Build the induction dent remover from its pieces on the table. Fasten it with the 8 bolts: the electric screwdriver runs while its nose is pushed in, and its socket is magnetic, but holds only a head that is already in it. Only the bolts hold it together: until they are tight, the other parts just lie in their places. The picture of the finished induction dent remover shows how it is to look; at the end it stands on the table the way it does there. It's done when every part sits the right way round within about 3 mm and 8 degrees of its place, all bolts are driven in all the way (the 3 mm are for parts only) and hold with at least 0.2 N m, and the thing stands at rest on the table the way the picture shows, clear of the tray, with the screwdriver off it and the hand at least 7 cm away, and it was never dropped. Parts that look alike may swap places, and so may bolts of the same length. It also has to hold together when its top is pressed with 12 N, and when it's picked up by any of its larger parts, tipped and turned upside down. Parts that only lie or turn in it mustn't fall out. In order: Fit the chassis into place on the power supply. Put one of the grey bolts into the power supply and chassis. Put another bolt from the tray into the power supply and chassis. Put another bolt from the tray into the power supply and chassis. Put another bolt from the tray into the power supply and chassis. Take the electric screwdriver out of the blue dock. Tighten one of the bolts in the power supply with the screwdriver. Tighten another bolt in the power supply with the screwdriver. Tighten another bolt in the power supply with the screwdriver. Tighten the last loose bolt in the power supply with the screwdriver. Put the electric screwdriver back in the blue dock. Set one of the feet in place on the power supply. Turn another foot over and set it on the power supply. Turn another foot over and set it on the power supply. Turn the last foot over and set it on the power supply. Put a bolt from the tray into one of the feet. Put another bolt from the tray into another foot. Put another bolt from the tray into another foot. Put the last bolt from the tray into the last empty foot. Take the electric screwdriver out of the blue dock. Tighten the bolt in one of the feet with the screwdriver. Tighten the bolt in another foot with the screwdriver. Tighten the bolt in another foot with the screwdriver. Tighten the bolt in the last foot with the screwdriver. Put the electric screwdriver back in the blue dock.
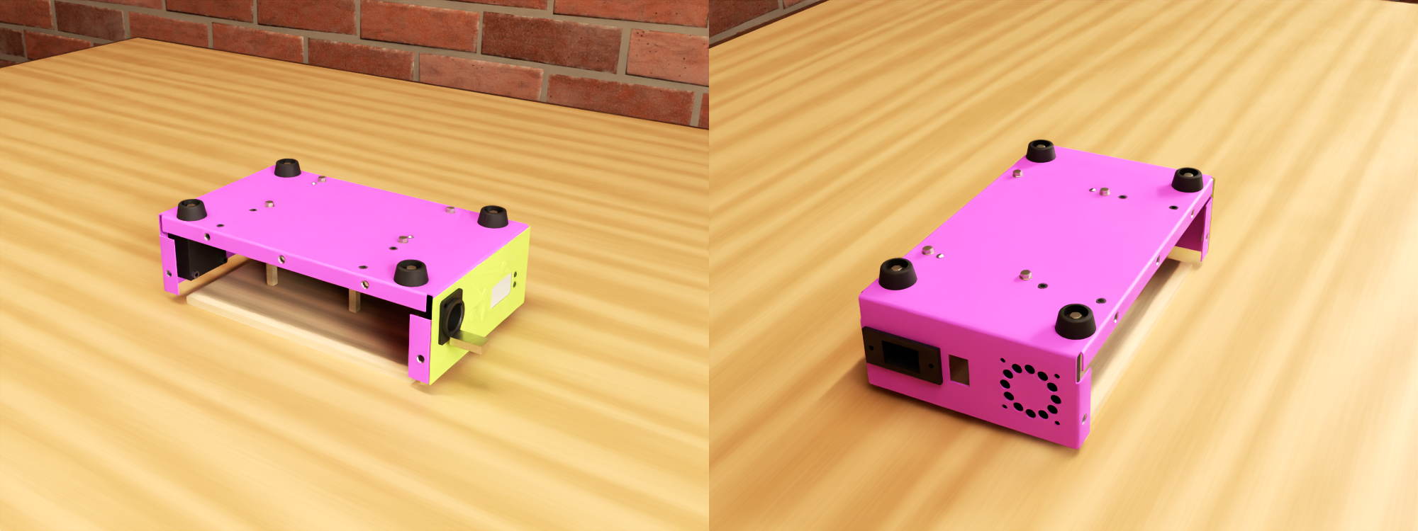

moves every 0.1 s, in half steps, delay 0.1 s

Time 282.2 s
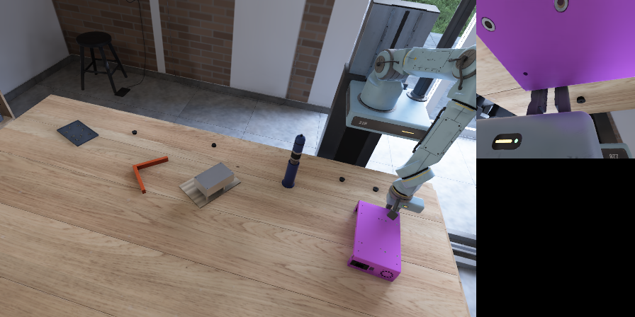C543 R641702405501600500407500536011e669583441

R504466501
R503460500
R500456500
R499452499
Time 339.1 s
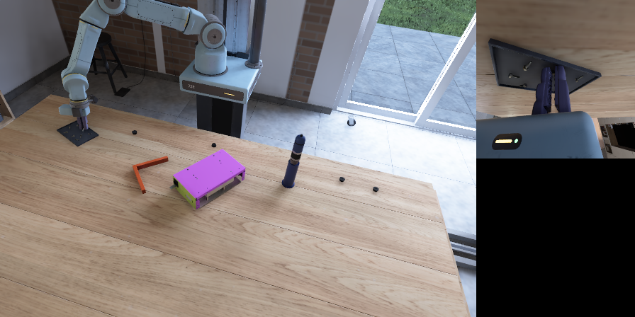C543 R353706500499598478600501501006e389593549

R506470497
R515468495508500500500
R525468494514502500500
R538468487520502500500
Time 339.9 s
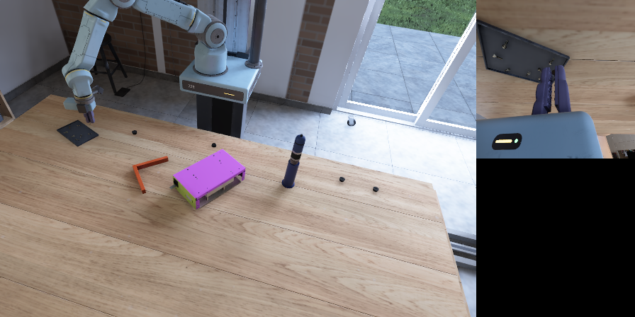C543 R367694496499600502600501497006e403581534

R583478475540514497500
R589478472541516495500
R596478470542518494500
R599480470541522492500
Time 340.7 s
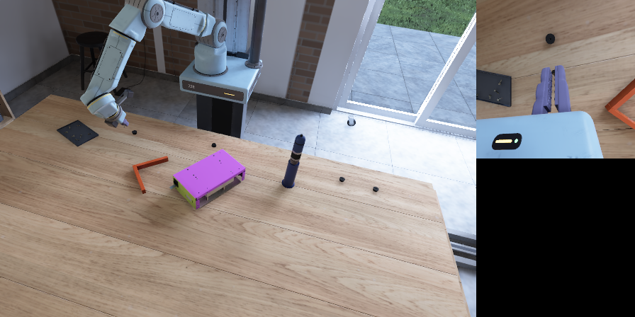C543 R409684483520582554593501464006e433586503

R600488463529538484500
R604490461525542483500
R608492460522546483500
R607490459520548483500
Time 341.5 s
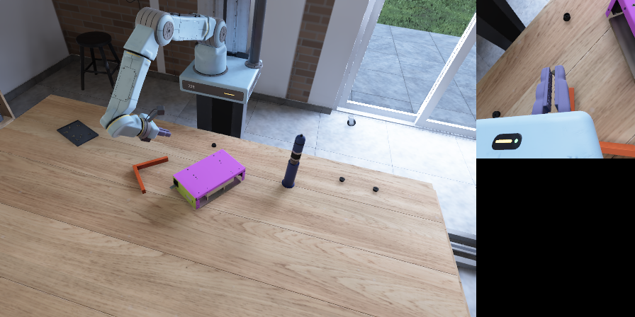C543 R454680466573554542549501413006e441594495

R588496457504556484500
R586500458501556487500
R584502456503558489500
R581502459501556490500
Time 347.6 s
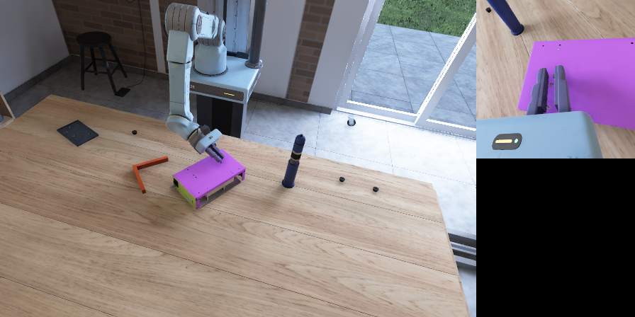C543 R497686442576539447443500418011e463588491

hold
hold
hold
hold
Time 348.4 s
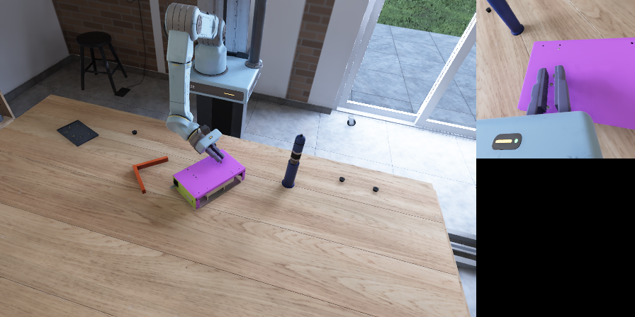C543 R497686442576539447443500418011e463588491

hold
hold
hold
hold
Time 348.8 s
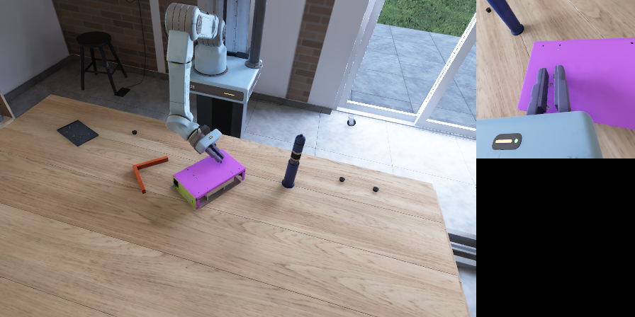C543 R497686442576539447443500418011e463588491

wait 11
R497498500
R490492504501496501500
R480484509501490504500
R466484515504482507500
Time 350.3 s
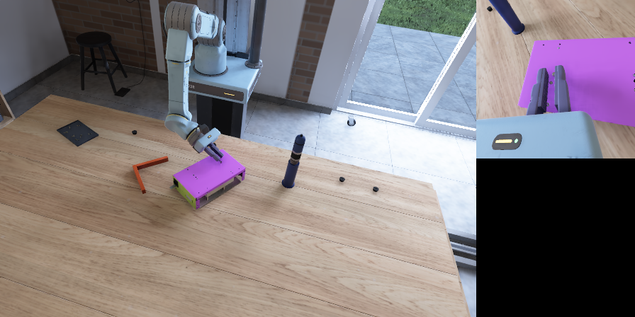C543 R496685443576540449444500417011e463587492

R452488523506474511500
R437490528507466515500
R424490535509460520500
R412494540509456522500
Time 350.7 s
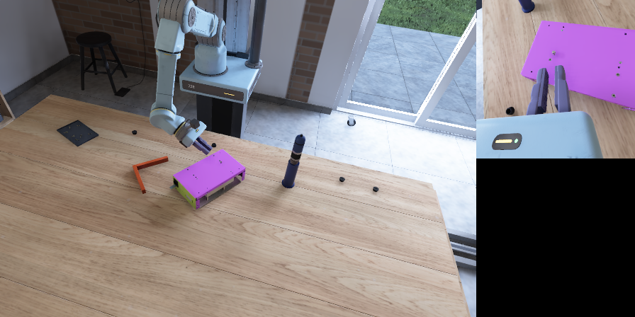C543 R484682448581549468463499407011e458583495

R405496541507452524500
R399498541503448525500e477502506
R397498543502448527500
R397500543500450525500
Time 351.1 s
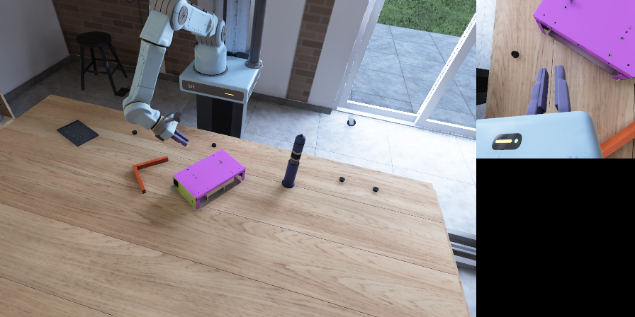C543 R463681457576565499499499400011e452581497

R397500540498450525500
R399502538495448526500
R397504537492448526500
R396506539491450524500
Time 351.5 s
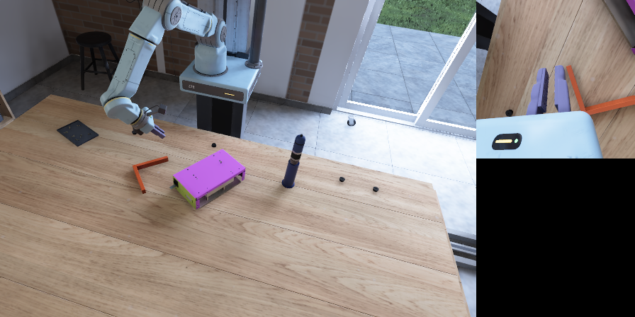C543 R441681466558578522535500406011e446582499

R396504539486450523500
R397504537485448521500
R397506537483448520500
R397508534482450519500
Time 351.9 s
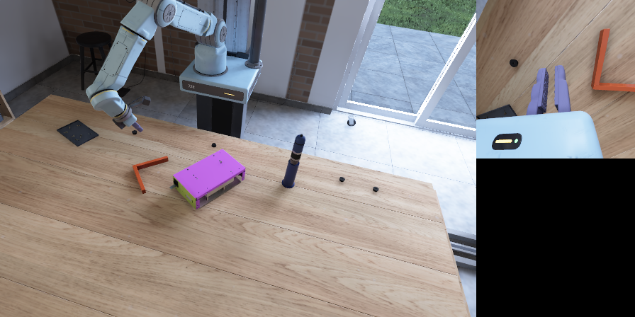C543 R418682474534589531567500426011e442581501

R396508533480450517500
R397508531478450515500
R394508531476450513500
R397508531476450510500
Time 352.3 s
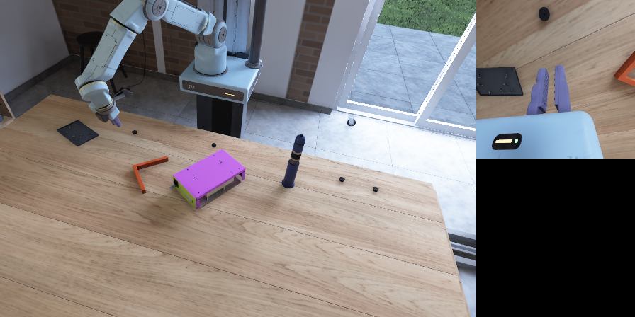C543 R395684482512596525590500456011e434578507

R400510529475448509500
R400512529475448506500
R401512527475450503500
R401514527472450500500
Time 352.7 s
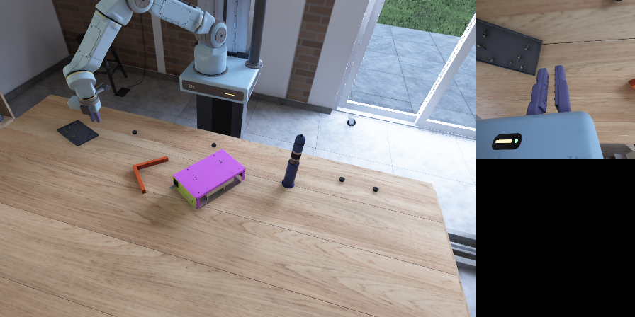C543 R373686488500600510600501492011e421577517

R406516528473452499500
R416516527476458496500
R425516522479462496500
R437518519482466496500
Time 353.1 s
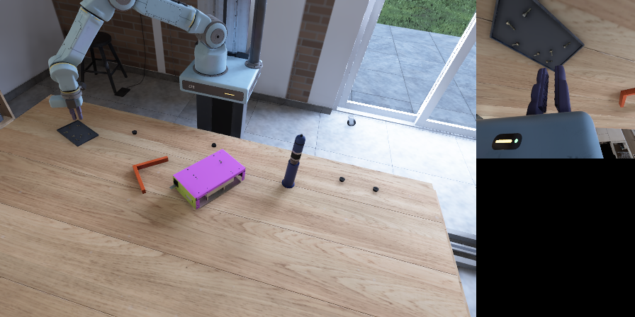C543 R352689494502600491596501529011e399584537

R445520516483470495500e451550547
R456522513487476493500
R466522512490482496500
R479520507494488497500
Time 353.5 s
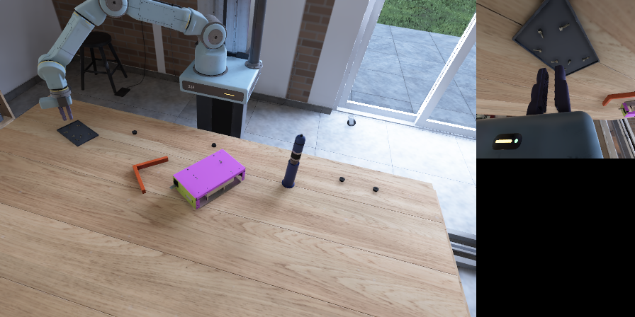C543 R342694498509598482588501547011e390595545

R487518504497494500500
R494514500
hold
R500500500499500499500
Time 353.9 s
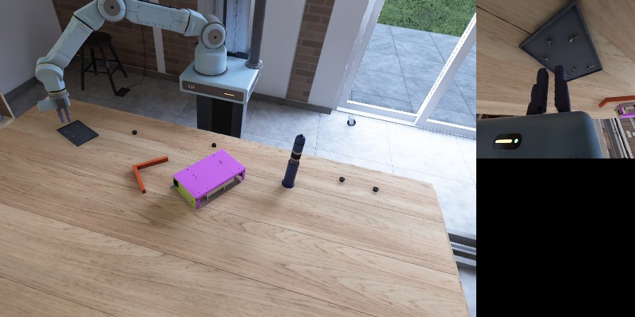C543 R340696498509598481587501549011e389598546

hold
hold
R501500499
hold
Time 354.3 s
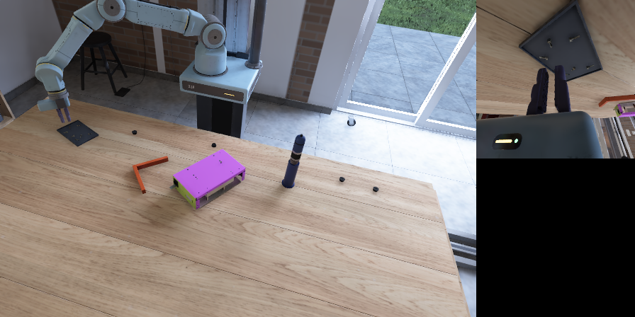C543 R340696498510598481587501549011e388598547

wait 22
R499504504
R494510509
R493518513500502500500
R493524513
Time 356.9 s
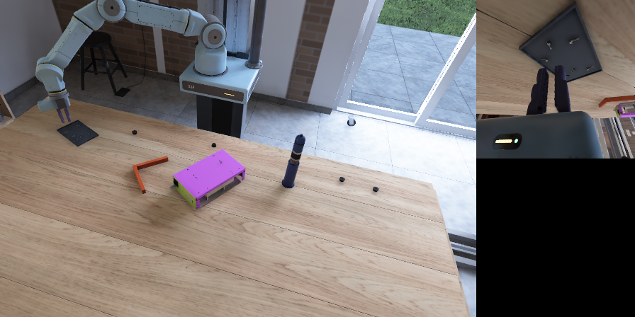C543 R340698499510598481587501549011e388599547

R495526514500502500500
R495526511500502500500
R494524509
R497522506
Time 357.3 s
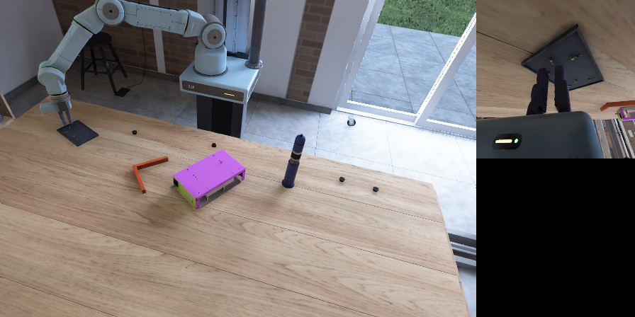C543 R339703502510598481588501548011e386604548

R499518504
R500512500
R500508500
hold
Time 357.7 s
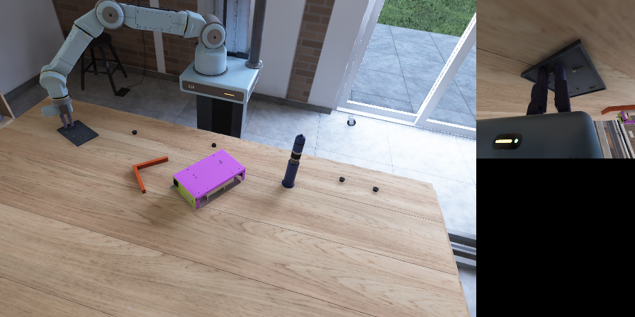C543 R338706503510598481588501548011e386605548

hold
R500502500
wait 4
R500502500501500501489
hold
hold
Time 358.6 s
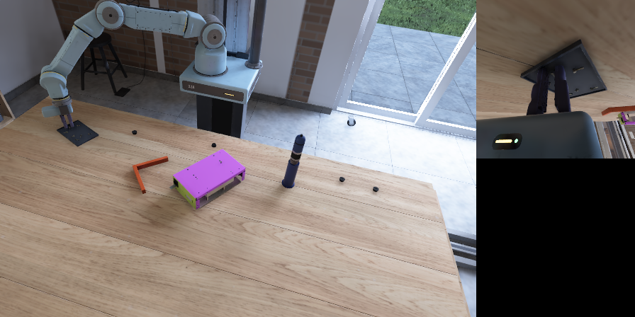C543 R338707503509598481588501548006e386605548

hold
hold
hold
hold
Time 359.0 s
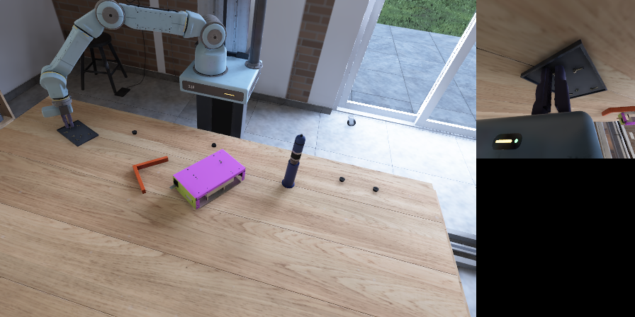C543 R338707503509598481588501548006e386605548

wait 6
R500496500
R500488500
R501476499500502500500
R506470497500504500500
R515468493504510501500
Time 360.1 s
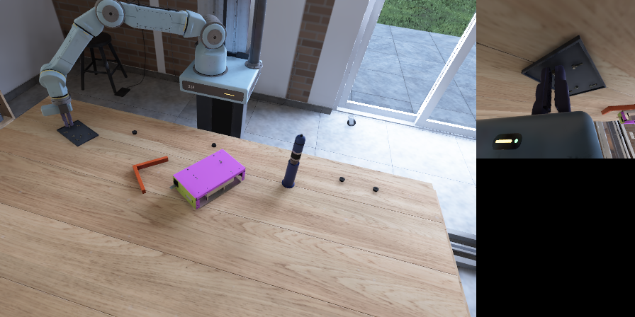C543 R338704503509598481588501547006e386603548

R525468485509516503500
R536470480510520504500
R542472477513524504500
R550474474516530504500
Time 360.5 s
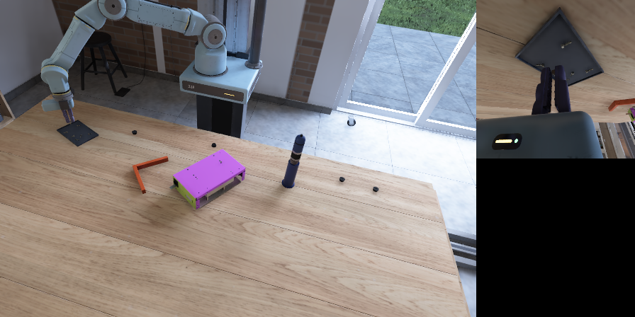C543 R343697500505599485593501537006e391594544

R560476469518534504500
R569476463521538504500
R573478462523542502500
R580480458524546501500
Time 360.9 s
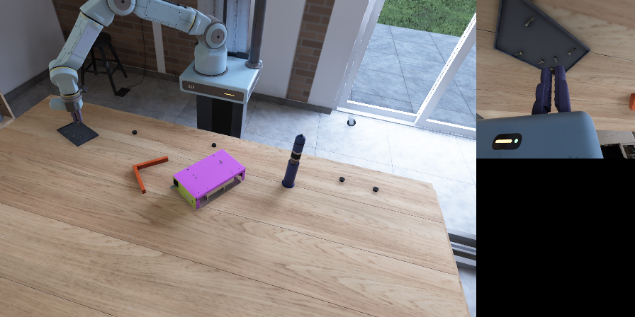C543 R358691492500600499600501509006e408583525

R586482458527548498500
R588482455527548495500
R588484455525548494500
R588486455525548491500
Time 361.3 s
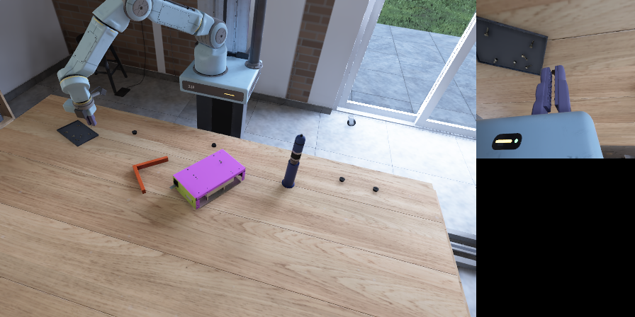C543 R377687483504598517596501473006e424583510

R591488455524548487500
R591490455522548485500
R593490453521550484500
R593492450521550481500
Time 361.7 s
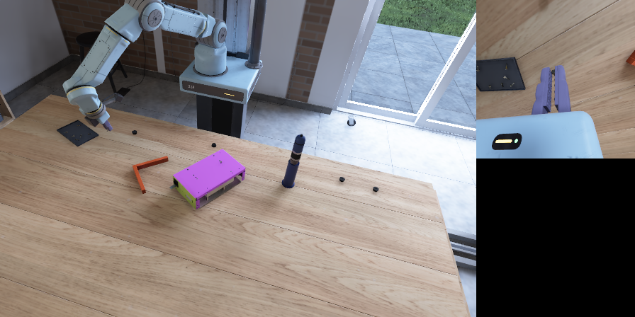C543 R393684474518594528583501444006e432586504

R590492450518548478500
R593494450515548479500
R594494449514548477500
R595494447511550474500
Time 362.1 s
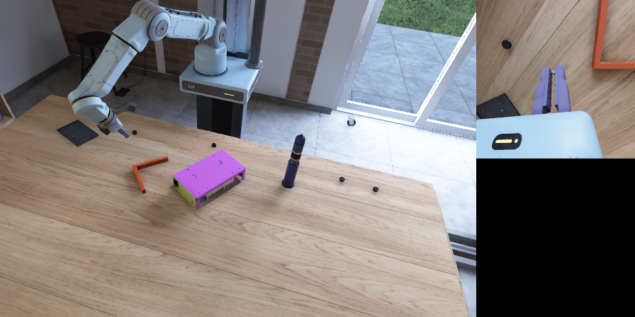C543 R416682463544585529553501415006e437592498

R592496448509550473500e518512484
R592496445507550473500
R591498443505550474500
R590500445502550475500
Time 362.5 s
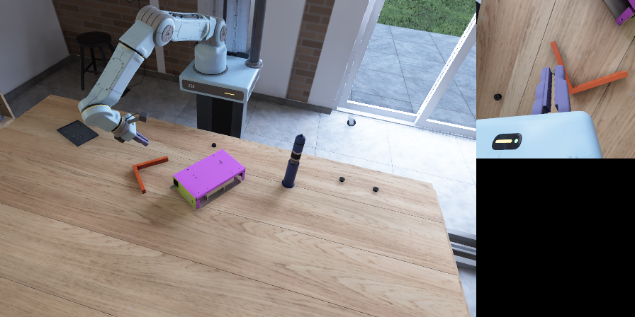C543 R436681451567573513519501402006e442594495

R587498445498550473500
R588498443495550473500
R582500443495546476500
R575502448494542477500
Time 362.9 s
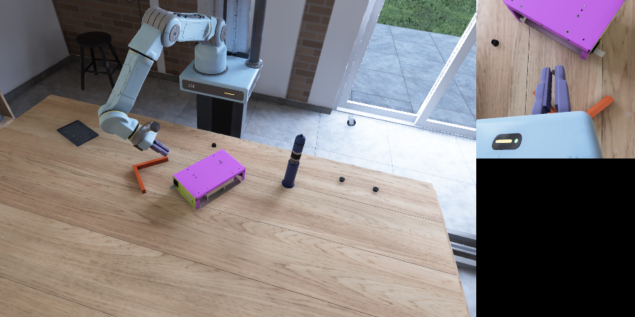C543 R455681439580558486482500402006e448593493

R568506452493540479500
R559506459491536483500e531502491
R552506464491532486500
R542508471493526490500
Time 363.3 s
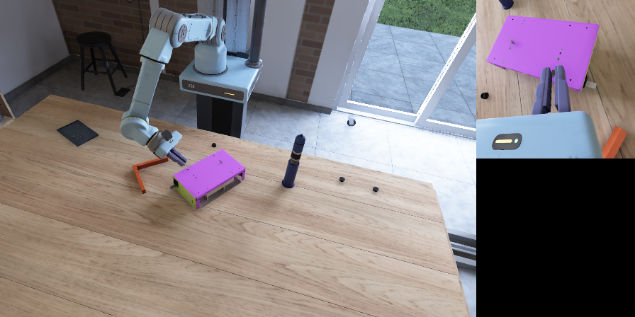C543 R468682430581547463458501409006e452593491

R531512477494522492500
R521514484496516493500
R514514491496510496500
R506510497
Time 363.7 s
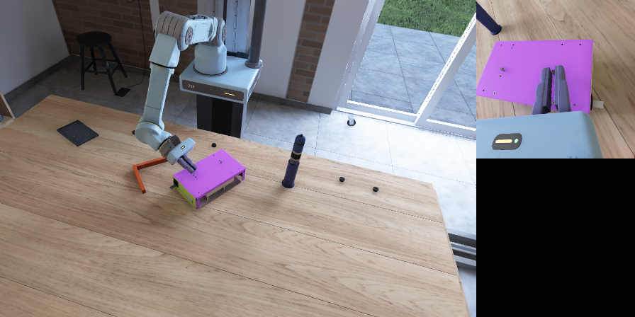C543 R476685425576539448443501418006e456595490

hold
hold
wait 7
R501500499
R501504499
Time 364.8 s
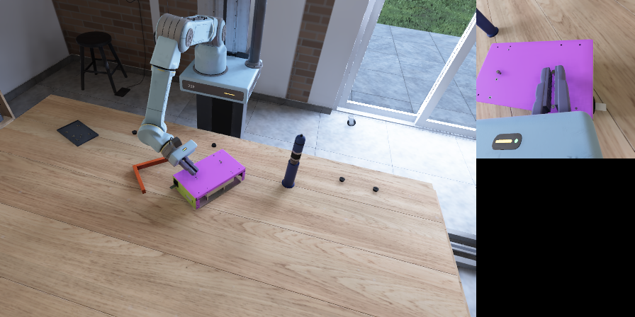C543 R477685425576538447443500418006e456596490

R501506499
R500506497
R499506499
R500506500
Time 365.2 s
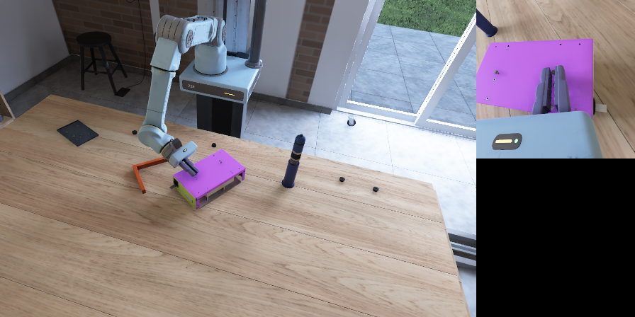C543 R477687424576538447443500418006e456597489

R500504500
R500504500
R500506500
hold
